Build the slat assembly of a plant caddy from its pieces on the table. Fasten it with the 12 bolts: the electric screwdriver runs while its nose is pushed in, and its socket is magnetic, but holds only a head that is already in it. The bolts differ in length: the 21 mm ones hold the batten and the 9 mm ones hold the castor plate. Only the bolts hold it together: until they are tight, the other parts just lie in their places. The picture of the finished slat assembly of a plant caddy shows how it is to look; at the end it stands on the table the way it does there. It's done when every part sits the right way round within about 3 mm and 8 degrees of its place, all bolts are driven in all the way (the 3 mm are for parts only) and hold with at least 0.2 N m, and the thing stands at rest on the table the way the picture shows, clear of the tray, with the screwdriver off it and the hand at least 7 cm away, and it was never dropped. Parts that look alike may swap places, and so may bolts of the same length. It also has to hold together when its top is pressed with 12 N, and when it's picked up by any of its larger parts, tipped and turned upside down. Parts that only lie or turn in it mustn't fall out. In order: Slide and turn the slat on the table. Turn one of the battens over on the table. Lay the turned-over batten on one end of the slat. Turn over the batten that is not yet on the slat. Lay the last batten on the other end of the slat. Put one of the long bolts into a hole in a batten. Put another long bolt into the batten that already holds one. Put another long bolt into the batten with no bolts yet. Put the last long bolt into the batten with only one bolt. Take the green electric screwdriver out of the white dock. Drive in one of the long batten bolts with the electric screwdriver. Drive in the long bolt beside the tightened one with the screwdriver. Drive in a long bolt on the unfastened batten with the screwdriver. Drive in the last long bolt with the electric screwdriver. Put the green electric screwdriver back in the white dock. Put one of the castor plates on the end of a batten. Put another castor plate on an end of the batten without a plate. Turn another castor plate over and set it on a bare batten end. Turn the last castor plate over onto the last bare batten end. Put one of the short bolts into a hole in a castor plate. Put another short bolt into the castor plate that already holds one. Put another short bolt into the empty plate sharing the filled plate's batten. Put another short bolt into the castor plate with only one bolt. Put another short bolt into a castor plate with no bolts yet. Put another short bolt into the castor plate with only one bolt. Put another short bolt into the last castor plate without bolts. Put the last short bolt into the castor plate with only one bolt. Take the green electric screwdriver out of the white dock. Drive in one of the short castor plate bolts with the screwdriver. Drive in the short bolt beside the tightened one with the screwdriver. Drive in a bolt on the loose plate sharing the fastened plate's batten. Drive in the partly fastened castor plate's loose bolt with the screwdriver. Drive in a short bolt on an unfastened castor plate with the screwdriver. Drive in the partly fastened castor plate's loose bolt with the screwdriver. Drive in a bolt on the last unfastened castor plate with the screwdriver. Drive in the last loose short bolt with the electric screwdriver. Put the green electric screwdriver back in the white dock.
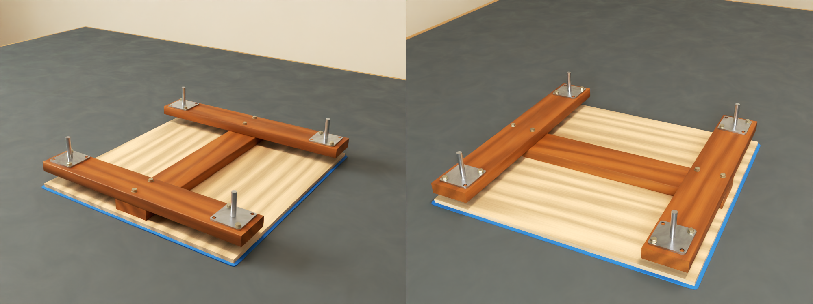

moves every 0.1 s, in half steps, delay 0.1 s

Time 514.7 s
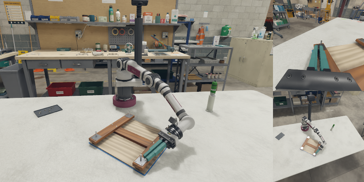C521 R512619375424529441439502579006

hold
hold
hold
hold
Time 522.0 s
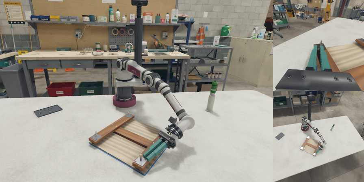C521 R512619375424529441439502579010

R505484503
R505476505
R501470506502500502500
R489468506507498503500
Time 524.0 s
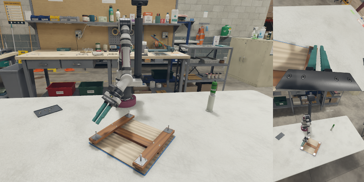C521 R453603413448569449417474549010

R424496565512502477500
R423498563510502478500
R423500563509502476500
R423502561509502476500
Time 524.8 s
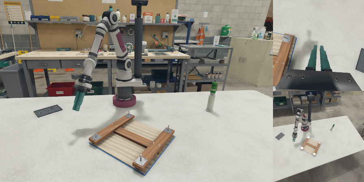C521 R423602438475588459411497546010

R449510531504498491500
R437510540507496486500
R424510548511494483500
R415514554513492485500
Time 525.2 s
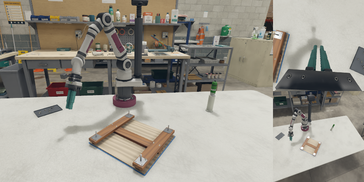C521 R410604445485591462410504543010

R414516557514492487500
R414516559514492489500
R414516559516490488500
R415518563516490490500
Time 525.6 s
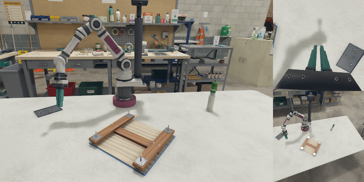C521 R390608459500596471408511537010

R418520566517492492500
R422520565519492494500
R426520565520492496500
R435522563518496496500
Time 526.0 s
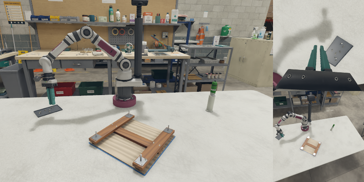C521 R375611472507598482406513532010

R448528554514498497500
R461536539510498500500
R475542526508500500500
R486542511
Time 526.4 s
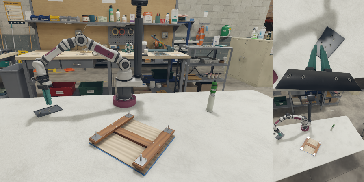C521 R365618483511599491406513532010

R492538502
R498528498
R500516498
hold
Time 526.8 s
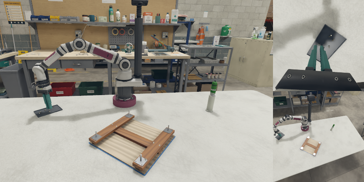C521 R364625483511599493406512532010

hold
hold
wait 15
R498502498500498500500
R496506493
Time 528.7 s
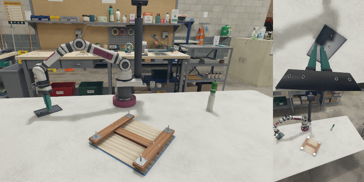C521 R364625483510599493406512532010

R496508489500496500500
R495510487
R498512490500498500500
R501514494
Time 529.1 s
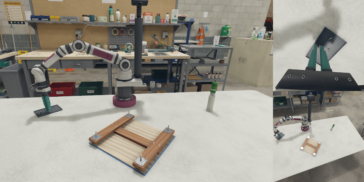C521 R363627481511599493405512530010

R502512498
R500508500
R500504500
R500502500
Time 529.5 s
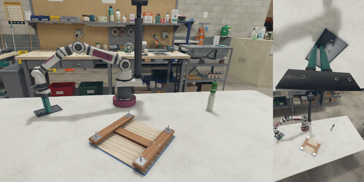C521 R363630480511599493405512530010

hold
R500502500500500500490
hold
hold
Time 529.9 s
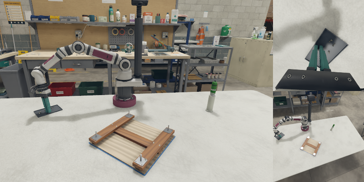C521 R363630480511599493405512530006

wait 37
R500500500
R500498500
R500490500
R500482500
R503476495500498500500
R510470490498496498500
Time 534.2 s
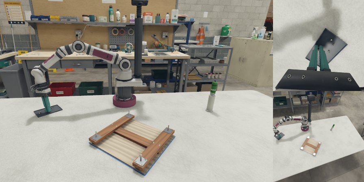C521 R363627480510599493405512529006

R520468479495494495500
R533468464492492491500
R549474449489488488500
R565480437485482485500
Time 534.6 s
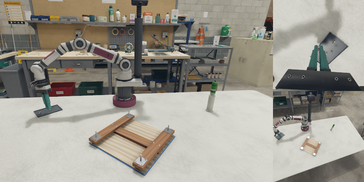C521 R367621476513599490404515525006

R576486431482480483500
R582486432480482482500
R587486435479482480500
R587486435479480480500
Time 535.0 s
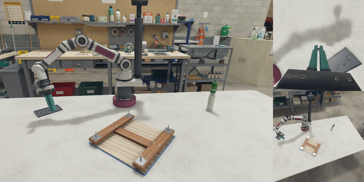C521 R383617462526595481404528510006

R585486437479482480500
R587486439477482480500
R590486440477482480500
R590488440477482480500
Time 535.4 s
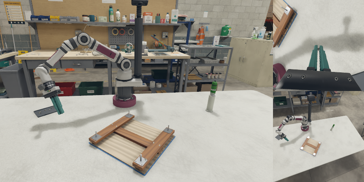C521 R401614448541587472409540491006

R587488437476484481500
R585488435476484481500
R584488433476484481500
R584490433474484483500
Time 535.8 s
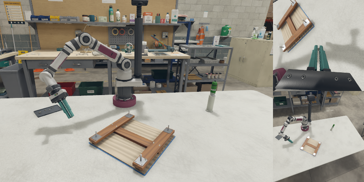C521 R420612435556575465417549472006

R584490431472484485500
R584490431473486487500
R581492430473486489500
R579494430473484489500
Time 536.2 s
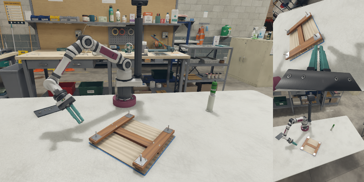C521 R441609418569560460428550452006

R579494430474484491500
R580496432474486491500
R578496433474486493500
R578496433472486494500
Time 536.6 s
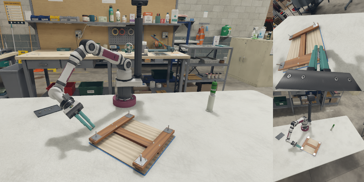C521 R458608403577548459438543434006

R578498433472486494500
R580500434473488496500
R583502438471488496500
R584502444471488496500
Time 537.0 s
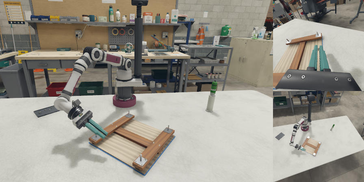C521 R473608391583539459447533422006

R585502447471488496500
R585500449471488496500
R580504455471488496500
R566512466474492495500
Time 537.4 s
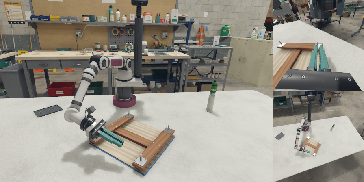C521 R492608379588528462456516411006

R548522476481494496500
R530530486489498498500
R514534491494500499500
R505532495
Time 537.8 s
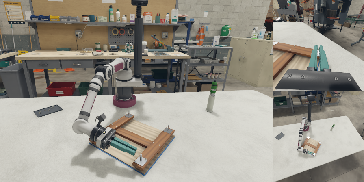C521 R503613373591520463462504408006

R500526500
R498518500
R498510498
hold
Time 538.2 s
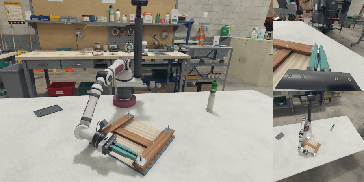C521 R503617373591519463462503408006

R500502500
hold
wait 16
R500504502
R502506502
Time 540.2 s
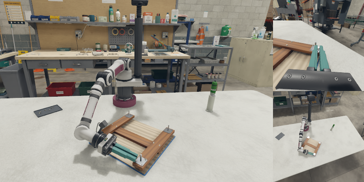C521 R503618373591520463462503408006

R500506502
R500506500
hold
hold
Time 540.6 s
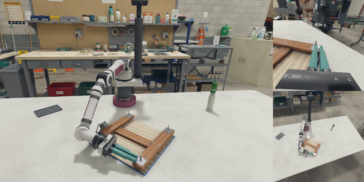C521 R503619373591520463462503408006

hold
hold
R500500500500500500515
R500500500500500500505
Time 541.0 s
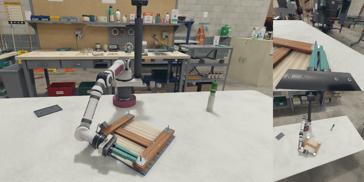C521 R503619373591520463462503408006

hold
hold
hold
hold
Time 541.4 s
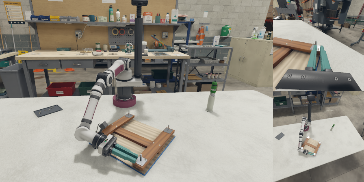C521 R503619373591520463462503408011

hold
hold
hold
hold
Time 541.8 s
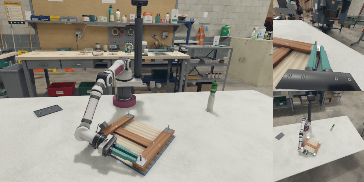C521 R503619373591520463462503408011

hold
hold
hold
hold
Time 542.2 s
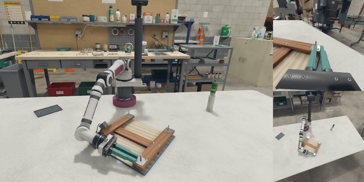C521 R503619373591520463462503408011

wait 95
R498498500
R498496500
R496492501
R494488501
R495480503
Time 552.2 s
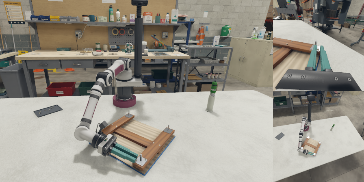C521 R503618373591520463461503408011

R493472504
R481468508501500504500
R466468515502502508500
R446472526500504510500
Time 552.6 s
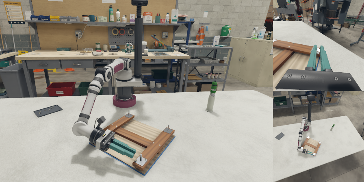C521 R500613374590521462461503408011

R432478537499504515500
R424482547500504518500
R417484554498504521500
R416486558496502521500
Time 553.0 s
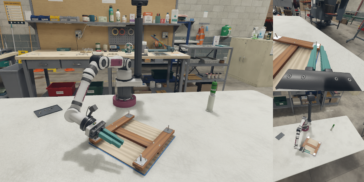C521 R486608382586530458457498410011

R416490558497500523500
R417490562495498524500
R418490566495498526500
R422492565494496528500
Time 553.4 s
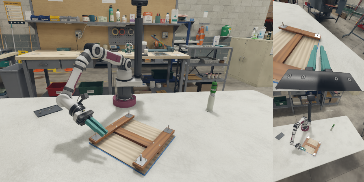C521 R468605395579542455456487411011

R426492565492494528500
R426492568492492530500
R427494570492492532500
R426494568492490532500
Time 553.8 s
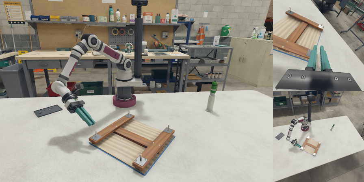C521 R452603409570555453462473411011

R426494568493486534500
R428498566495486534500
R431500561495486534500
R433502559495484534500
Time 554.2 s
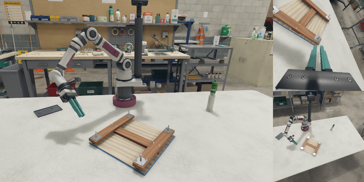C521 R436602424558568454477460411011

R434502557497482533500
R434504555499482533500
R433508553499480533500
R433508551501480533500
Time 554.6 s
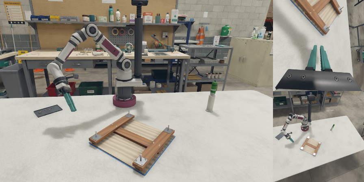C521 R422602436545579458499453412011

R433508549501480533500
R433510549503478532500
R433510549505478532500
R427510552505478532500
